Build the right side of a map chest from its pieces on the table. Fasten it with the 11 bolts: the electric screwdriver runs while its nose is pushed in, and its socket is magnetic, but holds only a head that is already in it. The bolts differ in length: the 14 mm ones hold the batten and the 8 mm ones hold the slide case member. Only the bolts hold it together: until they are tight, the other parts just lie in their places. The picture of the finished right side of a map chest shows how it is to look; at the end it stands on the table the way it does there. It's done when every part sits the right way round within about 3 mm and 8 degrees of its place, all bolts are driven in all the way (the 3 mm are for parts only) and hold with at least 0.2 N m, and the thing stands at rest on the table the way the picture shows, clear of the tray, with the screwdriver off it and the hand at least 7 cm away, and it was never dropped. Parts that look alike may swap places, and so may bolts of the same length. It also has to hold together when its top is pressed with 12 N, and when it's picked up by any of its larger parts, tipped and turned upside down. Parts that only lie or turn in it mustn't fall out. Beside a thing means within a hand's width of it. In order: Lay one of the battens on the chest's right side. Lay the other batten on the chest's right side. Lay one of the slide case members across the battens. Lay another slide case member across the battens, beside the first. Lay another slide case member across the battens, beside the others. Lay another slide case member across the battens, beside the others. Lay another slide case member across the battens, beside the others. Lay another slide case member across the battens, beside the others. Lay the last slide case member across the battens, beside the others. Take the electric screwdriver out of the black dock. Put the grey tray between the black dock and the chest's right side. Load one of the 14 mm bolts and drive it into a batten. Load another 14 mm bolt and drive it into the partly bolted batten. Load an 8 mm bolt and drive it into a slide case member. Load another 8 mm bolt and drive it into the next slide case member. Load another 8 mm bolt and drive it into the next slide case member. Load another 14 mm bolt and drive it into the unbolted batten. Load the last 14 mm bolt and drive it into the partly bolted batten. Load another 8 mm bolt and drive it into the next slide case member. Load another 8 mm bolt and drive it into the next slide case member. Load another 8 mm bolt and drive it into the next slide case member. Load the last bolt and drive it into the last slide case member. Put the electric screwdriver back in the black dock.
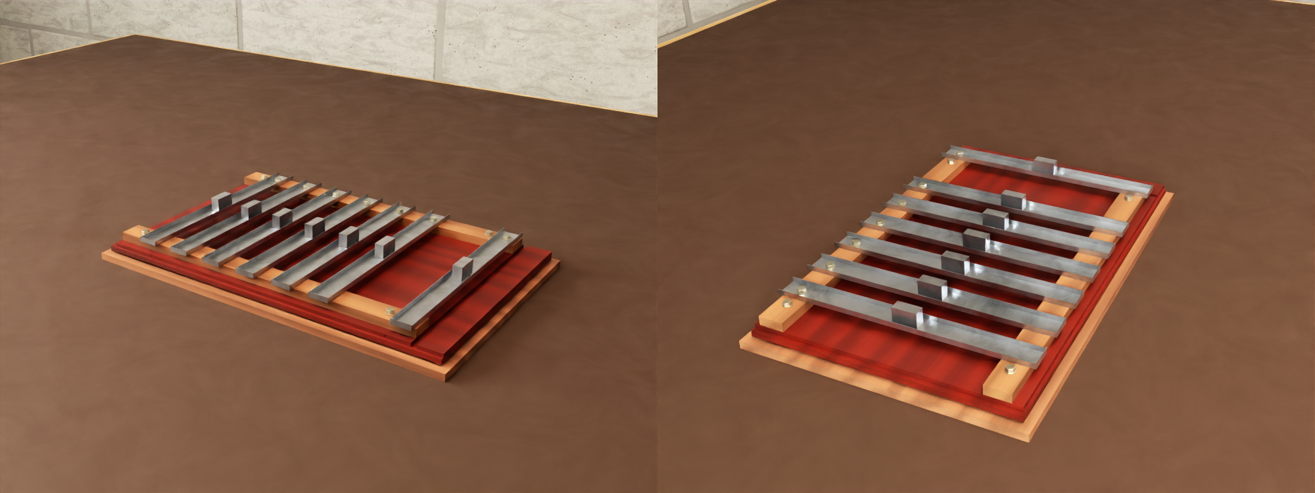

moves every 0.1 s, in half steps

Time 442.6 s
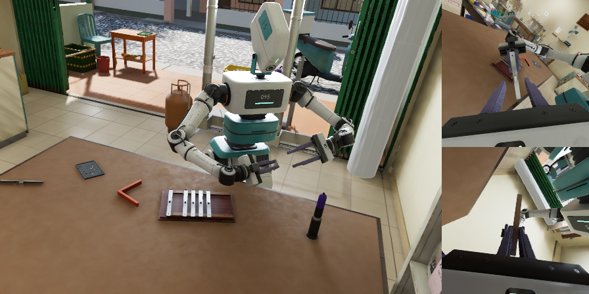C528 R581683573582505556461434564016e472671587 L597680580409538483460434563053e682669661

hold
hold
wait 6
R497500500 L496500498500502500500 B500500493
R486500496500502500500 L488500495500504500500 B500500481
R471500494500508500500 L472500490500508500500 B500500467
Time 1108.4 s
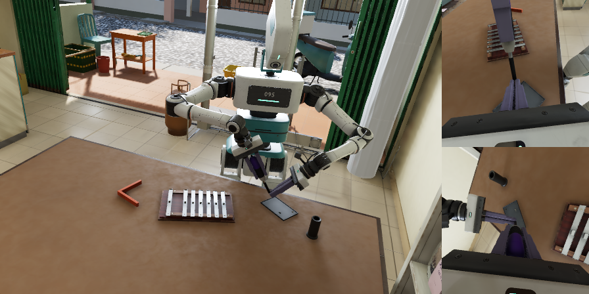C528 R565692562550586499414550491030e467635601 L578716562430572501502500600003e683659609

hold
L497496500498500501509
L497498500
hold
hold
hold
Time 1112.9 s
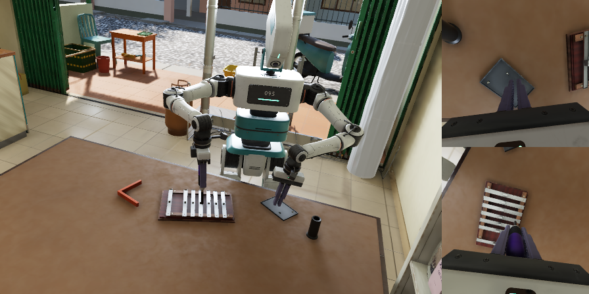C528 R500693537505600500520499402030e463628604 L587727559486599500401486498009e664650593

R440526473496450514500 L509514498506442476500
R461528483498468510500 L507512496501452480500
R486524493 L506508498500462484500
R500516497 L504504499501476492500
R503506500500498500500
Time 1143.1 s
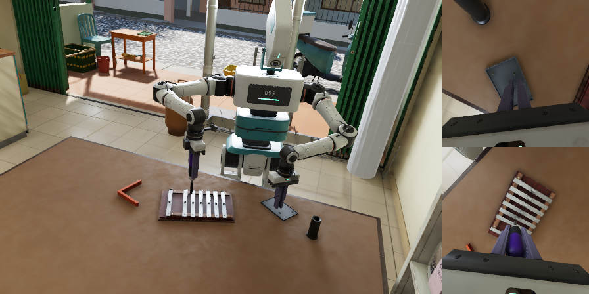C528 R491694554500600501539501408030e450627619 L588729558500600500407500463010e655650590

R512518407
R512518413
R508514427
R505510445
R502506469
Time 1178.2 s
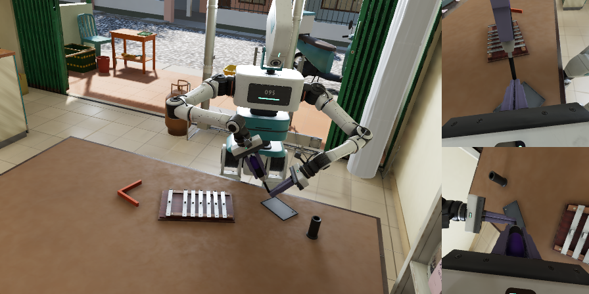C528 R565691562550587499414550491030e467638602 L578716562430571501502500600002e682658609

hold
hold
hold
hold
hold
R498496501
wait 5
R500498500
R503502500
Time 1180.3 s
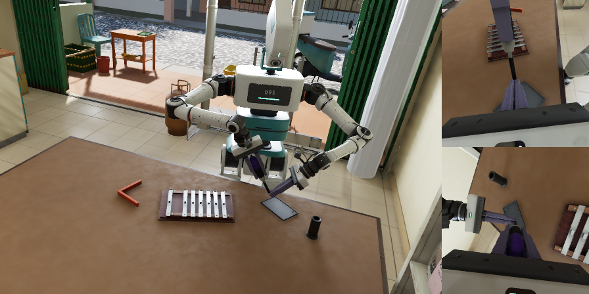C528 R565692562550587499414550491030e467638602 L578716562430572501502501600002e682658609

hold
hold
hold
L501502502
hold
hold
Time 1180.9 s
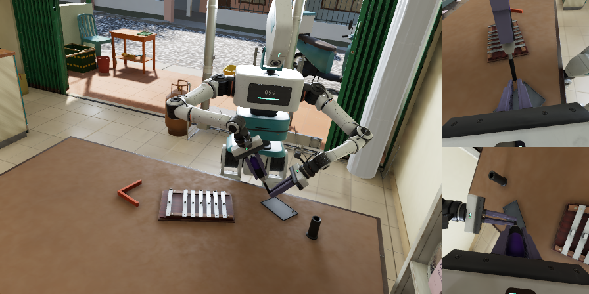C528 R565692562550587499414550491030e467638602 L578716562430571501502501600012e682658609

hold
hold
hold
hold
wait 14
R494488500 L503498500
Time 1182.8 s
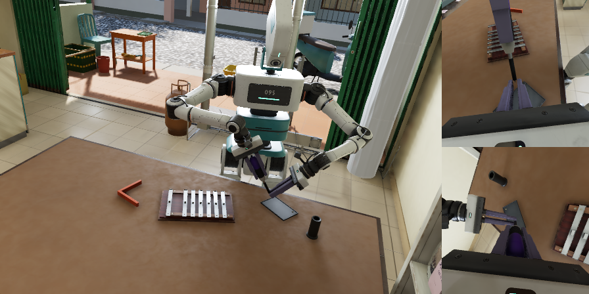C528 R565692562550587499414550491030e467638602 L578716562430571501502501600012e682658609

R483472499e488480505 L504496499
R461468492493486504500 L508492501502500499500
R435478480482468510500 L513490502
R417490469476454515500 L520496504506494489500
R409502462473446518500 L528504508513486478500
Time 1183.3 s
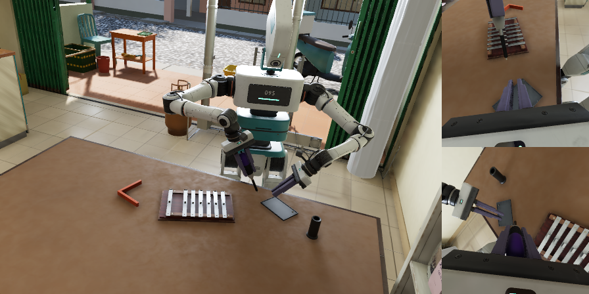C528 R549687557543591499416539462030e463633605 L582715562434575501498497600012e684657609

R408508464473440518500 L530508511513482473500
R407508467476438518500 L529510512513480470500
R409506468477438520500 L529512512513480470500
R409506468477436520500 L529512512512480471503
R409508468482434519500 L530510513510478472500
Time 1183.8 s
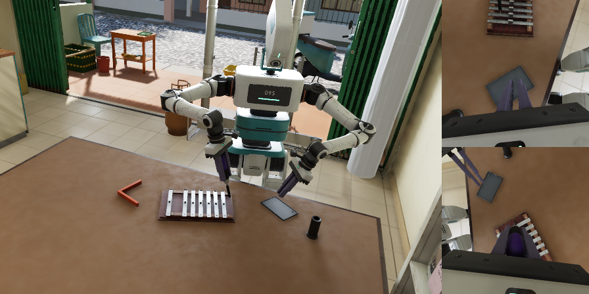C528 R523689548526597500450513414030e460632607 L590718566457590500477488597012e683651606

R405508466485434519500 L532510512509476471500e486478481
R405506466486434520500 L530510511508478469496
R405504466487434519500 L529508512508478469495
R407504467490434519500 L530508513505476472500
R407502467493434519500 L529506512503478473505
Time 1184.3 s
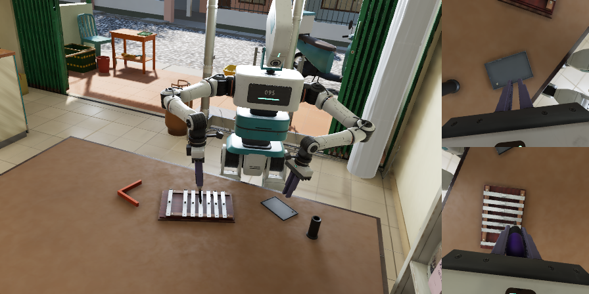C528 R497691539509600500509499400030e460630607 L599720569483599499453493588012e679646601

R418510470494440518500 L525506510503480476500
R435526474496450514500 L519504507503484479500
R459532483498468510500 L518504508501488483500
R485528492 L514502507499490487500
R502516499 L510500505501492492500
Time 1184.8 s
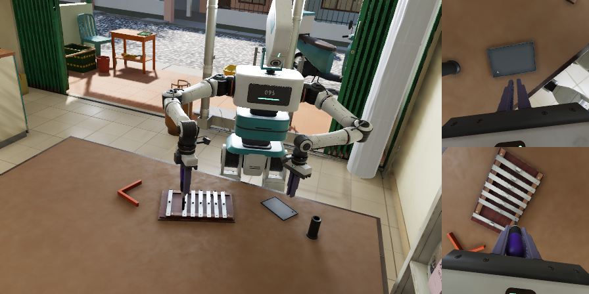C528 R485698534500600500539500408030e462631605 L604721571499600499441500581010e674645597

R503504500
hold
hold
L500500500
hold
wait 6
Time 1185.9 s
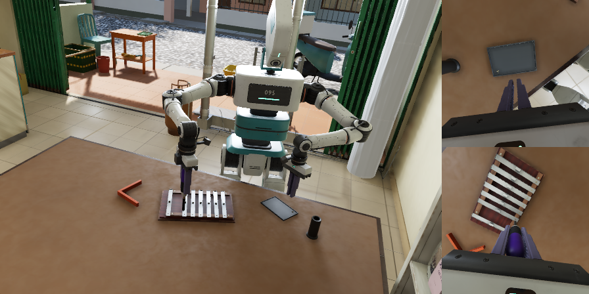C528 R485698534500600500539500408030e462631605 L604721571500600500441500580010e674645597

hold
hold
hold
hold
hold
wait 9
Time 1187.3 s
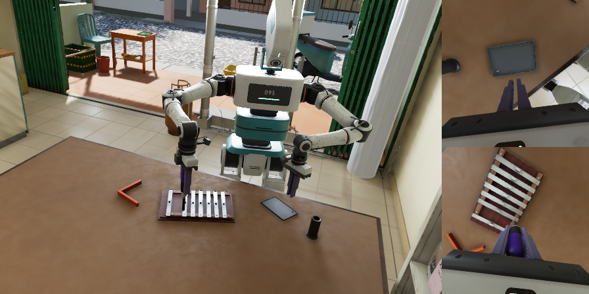C528 R485698534500600500539500408030e462631605 L604721571500600500441500580010e674645597

hold
hold
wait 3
R504504502
R508510503
R508514503
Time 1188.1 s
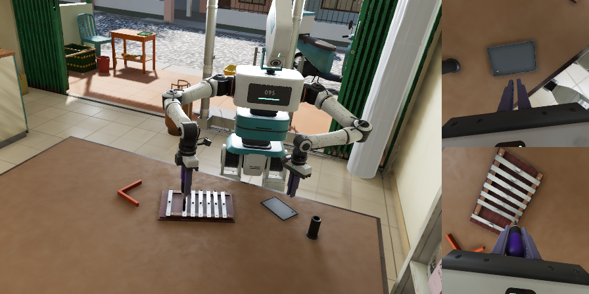C528 R486700534500600499539500408030e462632605 L604721571500600500441500580010e674645597

R504514502
R501510502
R500508500
hold
hold
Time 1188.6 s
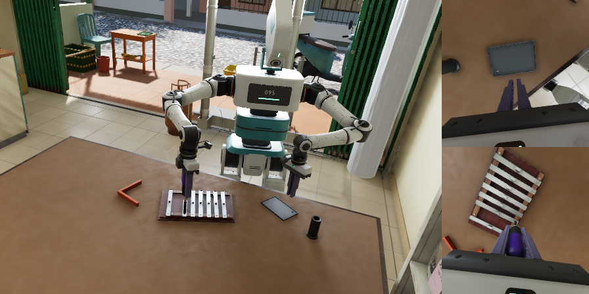C528 R486703534500600500539500408030e462633605 L604721571500600500441500580010e674645597

hold
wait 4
R501498502
R501500502
R501502502
R498504494507500499500
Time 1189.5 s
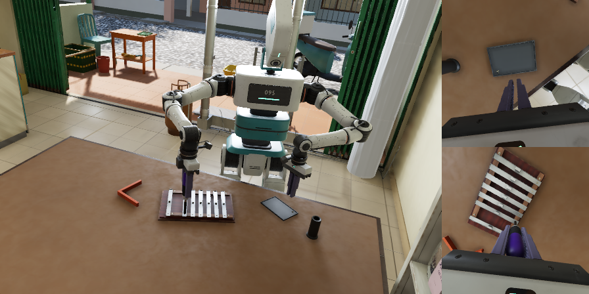C528 R486703534500600500539500408030e462633605 L604721571500600500441500580010e674645597

R494504484519500494500
R504504483518500503500
R522504494506498522500
R523504509491498526500 L500500500
R514504522476498515500e446492536
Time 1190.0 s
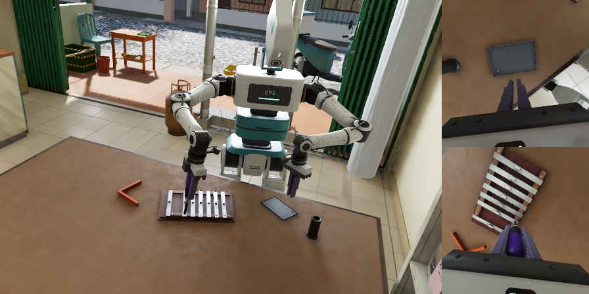C528 R489703533487599504539509408030e471632598 L604721571500600500441500580010e674645597

R502502530472500501500
R487502527474500483500
R475502517485498468500
R467502499504498465500
R473502484522498473500
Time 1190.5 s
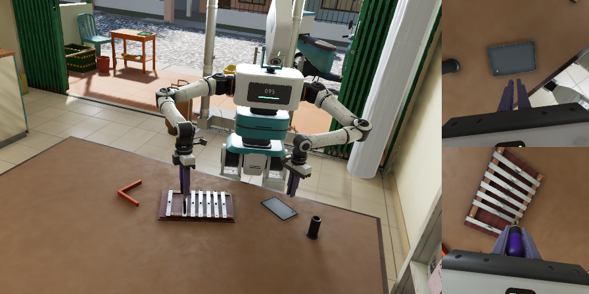C528 R484703537509599491539488409030e454633614 L604721571500600500441500581010e674645597

R491502474531500489500
R505502472531498505500
R519502479523498520500
R529500491510498533500
R530500503496498532500
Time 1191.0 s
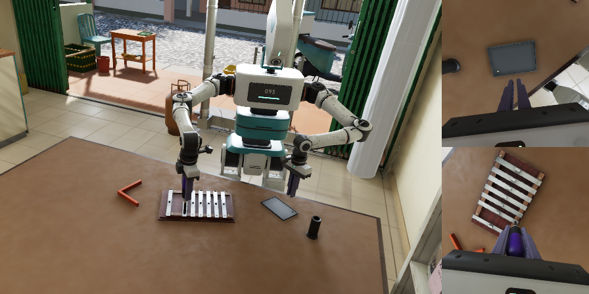C528 R488703531495599511539512409030e474631597 L604721571500600500441500580010e674644597

R520502517483498523500
R510502523474500509500
R494502524477500491500
R482500516484500479500
R483498499503500482500
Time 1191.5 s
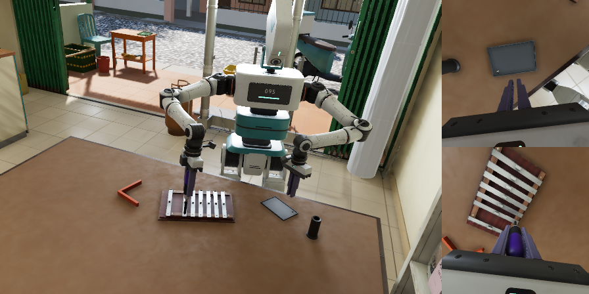C528 R487703536497600492539494408030e458631609 L604721571500600500441500580010e674644597

R491498487516500488500
R498498489513500497500
hold
R501500502500500500500
hold
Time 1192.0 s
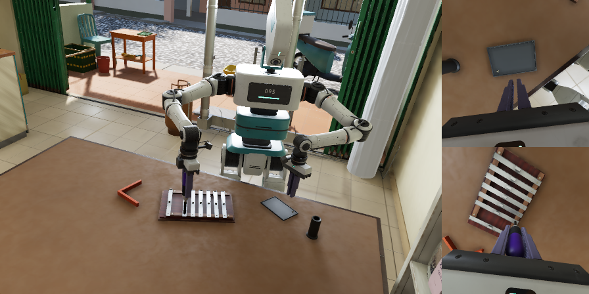C528 R486703535499600499539499408030e462631605 L604721571500600500441500580010e674644597

hold
hold
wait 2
R501502502
R500508503
R501514504
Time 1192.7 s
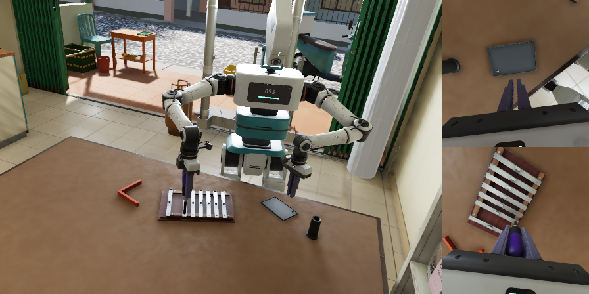C528 R486704535499600499539499408030e462631605 L604721571500600500441500580010e674644597

R501514504
R500512503
hold
hold
hold
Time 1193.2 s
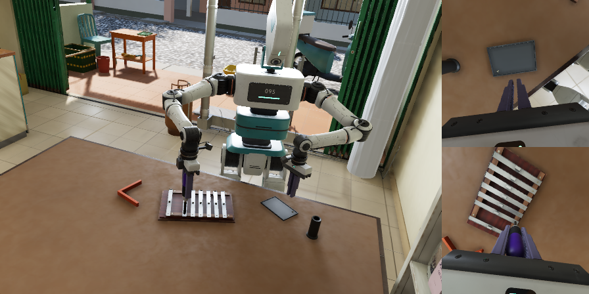C528 R486704535499600499539499408030e462632605 L604721571500600500441500580010e674644597

R501510504
hold
R500512503
hold
hold
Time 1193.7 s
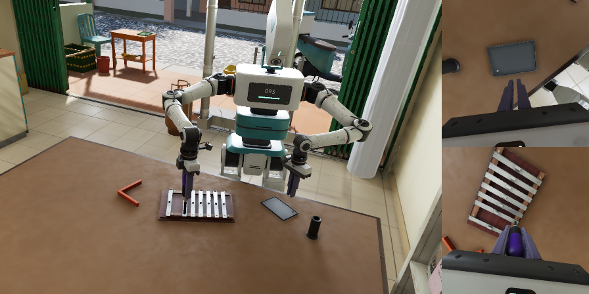C528 R486704535499600499539499408030e462632605 L604721571500600500441500580010e674644597

hold
hold
hold
hold
R503512503
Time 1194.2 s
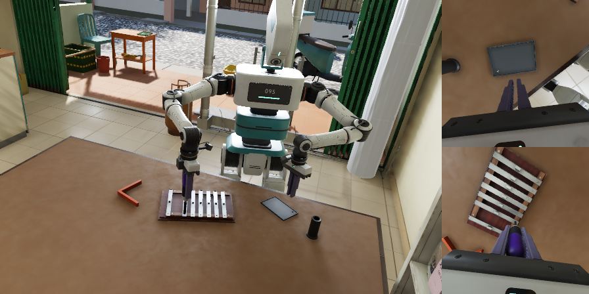C528 R486704535499600499539499408030e462632605 L604721571500600500441500580010e674644597

hold
hold
hold
hold
R501510504
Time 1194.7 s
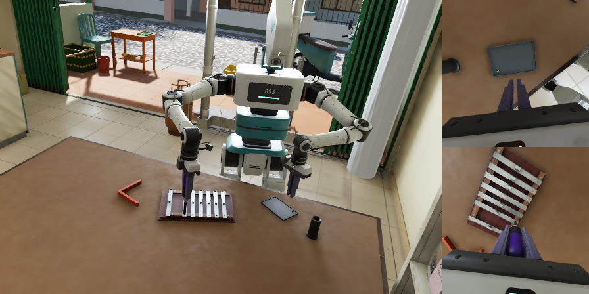C528 R487705535498600499539499408030e462632605 L604721571500600500441500580010e674644597

R500504503
R498496501
R500496500
hold
hold
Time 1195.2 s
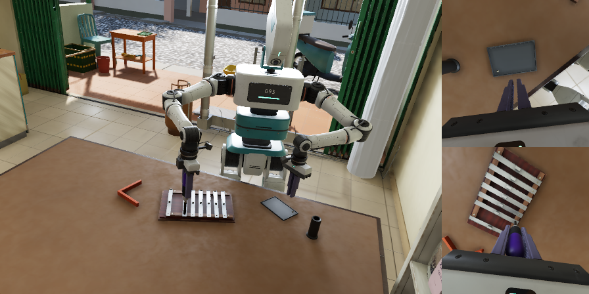C528 R486704535499600499539500408030e462632605 L604721571500600500441500580010e674644597

hold
hold
hold
hold
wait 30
R500504503
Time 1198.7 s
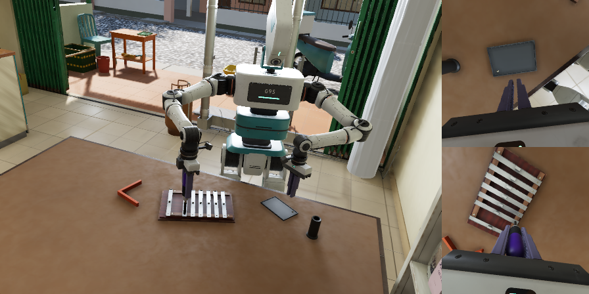C528 R486704535499600499539500408030e462632605 L604721571500600500441500580010e674644597

R500506503
R500512503
R501516504
hold
R500512503
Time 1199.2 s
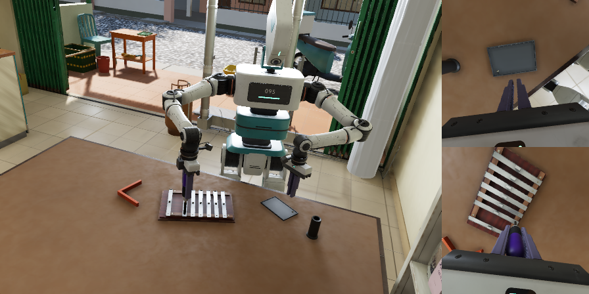C528 R486705535499600498539499408030e462632605 L604721571500600500441500580010e674644597

hold
hold
hold
hold
R501512504
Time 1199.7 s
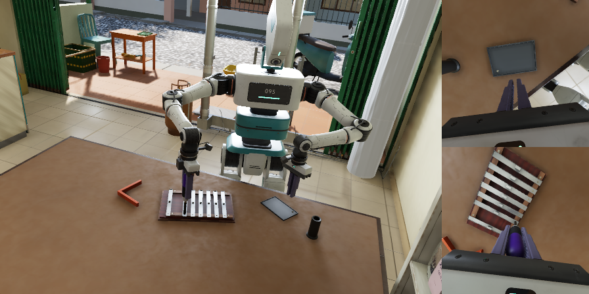C528 R486705535499600499539499408030e462632605 L604721571500600500441500580010e674644597

hold
hold
hold
R500512503
hold
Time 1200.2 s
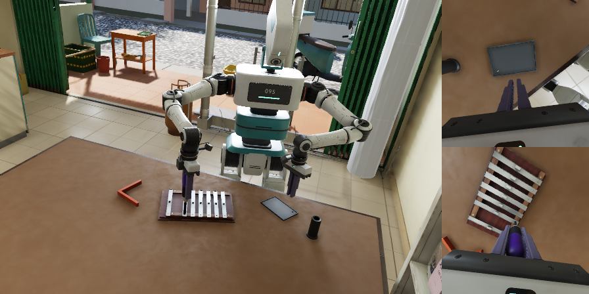C528 R486705535499600499539499408030e462632605 L604721571500600500441500580010e674644597

hold
hold
hold
hold
hold
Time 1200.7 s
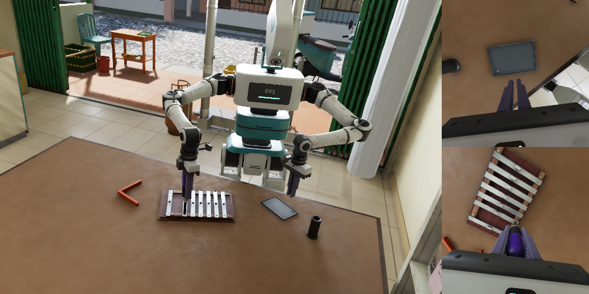C528 R486705535499600499539499408030e462632605 L604721571500600500441500580010e674644597

hold
hold
hold
hold
hold
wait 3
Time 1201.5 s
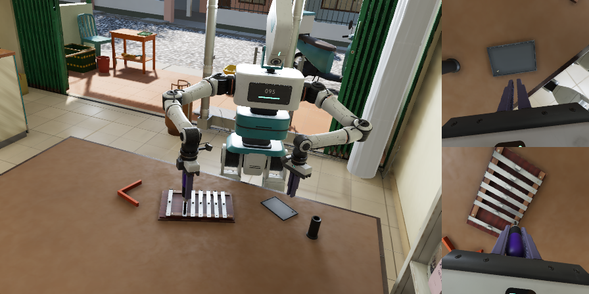C528 R486705535499600499539499408030e462632605 L604721571500600500441500580010e674644597

R500504500
R499498498
R499496498
R498498501
R498500510487500501500
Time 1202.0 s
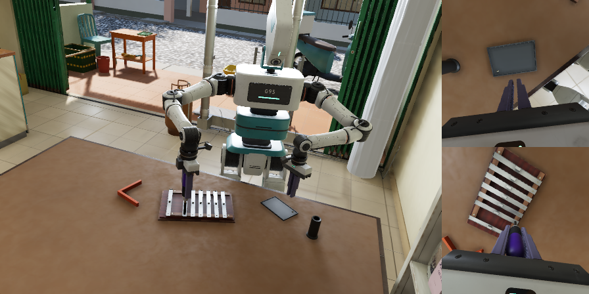C528 R486704535499600498539499408030e462632605 L604721571500600500441500580010e674645597

R498500523473500500500
R495502528465500496500
R495504528465500496500
R497504527467500499500
R497504524470500499500
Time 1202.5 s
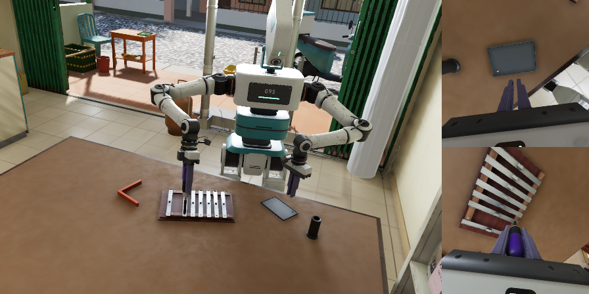C528 R486705543501594466539468414030e446633625 L604721571500600500441500580010e674644597

R499498517480500499500
R499490508
R501478504
R501468504
R500460506
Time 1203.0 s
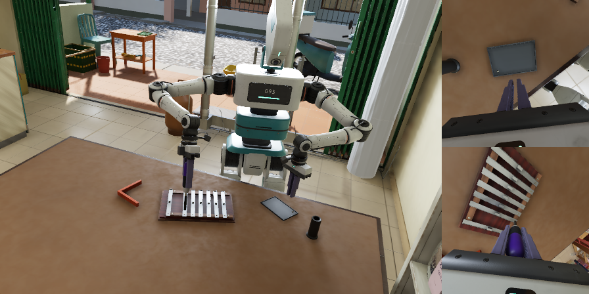C528 R486701545501592461539464416030e442632632 L604721571500600500441500580010e674644597

R501458504
R501470502
R500488500
hold
hold
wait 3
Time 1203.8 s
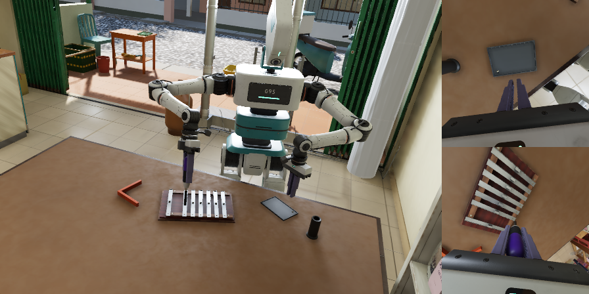C528 R486696545501592461539463416030e442630633 L604721571500600500441500580010e674644597

hold
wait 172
L502498496500506500500
L505496488500518500500
L509500477500532500500
L514516461500550500500
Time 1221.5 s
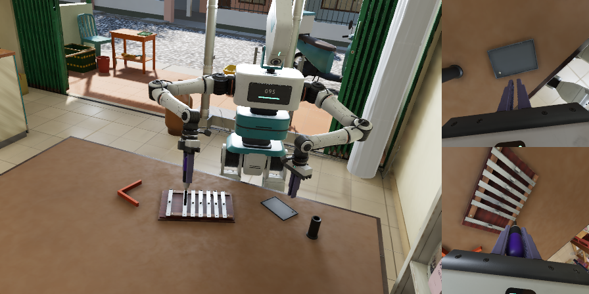C528 R486696545501592461539463416030e442630633 L605721568500600500452500588010e673644597

L517530453498560501504
L519534452498560501500
L517528456500554500500
L512520465500542500500
L507512478497528500504
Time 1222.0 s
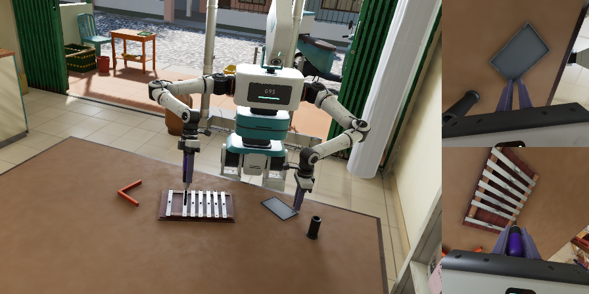C528 R486696545501592461539463416030e442630633 L609728556499600501501499600014e671645596

L503506492
L502502499500504500500
L500500500500500500500
hold
L500498500500500500503
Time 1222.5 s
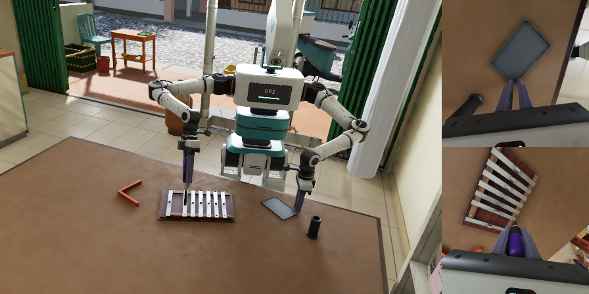C528 R486696545501592461539463416030e442630633 L609729555499600500506500600014e671645595

hold
L500500500500500500494
hold
hold
L498500501500500500504
hold
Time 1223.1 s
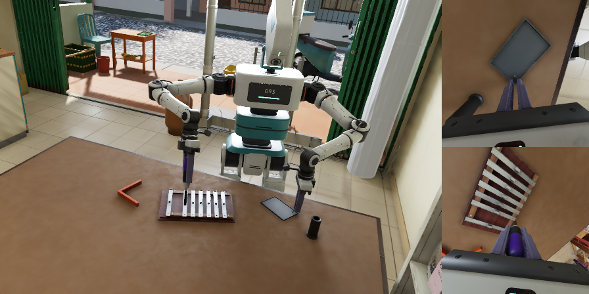C528 R486696545501592461539463416030e442630633 L609729555500600500507500600011e671645595

hold
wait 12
L493502501500498500500
L486504502
L477504501500498500500
L474506501500496500500
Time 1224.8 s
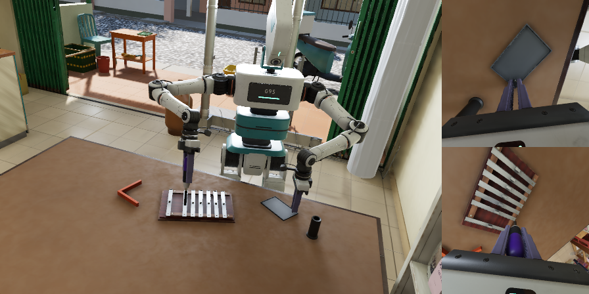C528 R486696545501592461539463416030e442630633 L605730555500600500505500600011e668645594

L479508503
L484510503500498500500
L493512501
L497514500
hold
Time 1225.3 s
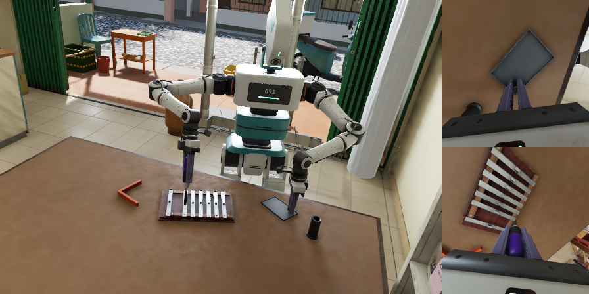C528 R486696545501592461539463416030e442630633 L603733555500600500503500600011e665647593

hold
L500500500500500500497
L500500500500500500508
hold
hold
L500500500500500500497
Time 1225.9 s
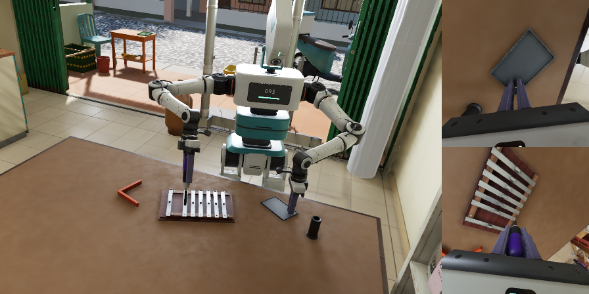C528 R486696545501592461539463416030e442630633 L603733555500600500503500600009e665648593

L500500500500500500497
hold
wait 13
L503498500
L500496500
L489496499
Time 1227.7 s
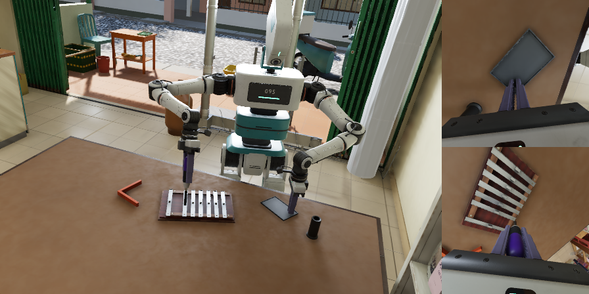C528 R486696545501592461539463416030e442630633 L603733555500600500503500600006e665647593

L474498501
L469500501
L467500502
L480502501
L493502501498500501507
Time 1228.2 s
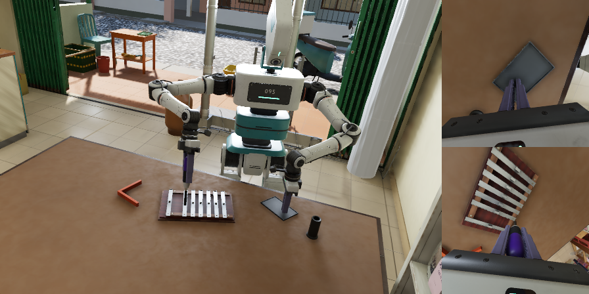C528 R486696545501592461539463416030e442630633 L596733556500600500503500600006e660648591

hold
L501500502500500500500
hold
hold
L500494500
